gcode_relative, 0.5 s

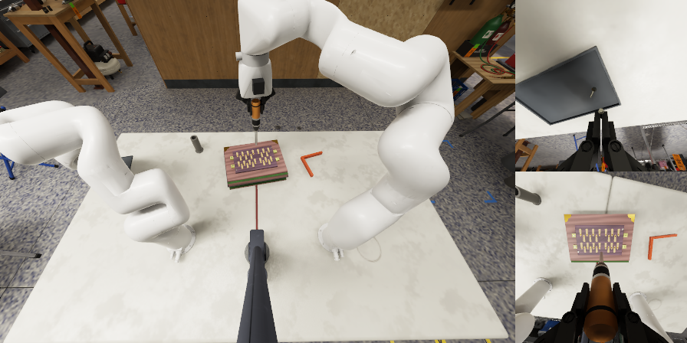R 422 0 404, -2 0 -100, 18 -98 0, 31. L 389 765 56, 5 25 -97, -98 21 0, 2. Camera -91 -1 794, 53 -1 -85, -1 -100 0

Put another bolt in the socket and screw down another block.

T1 G91 G1 X0.0 Y0.0 Z0.0 A0.0 B0.0 C0.0 S0.0
T2 G91 G1 X6.7 Y-83.1 Z51.0 A-9.3 B2.2 C-0.5 S0.0
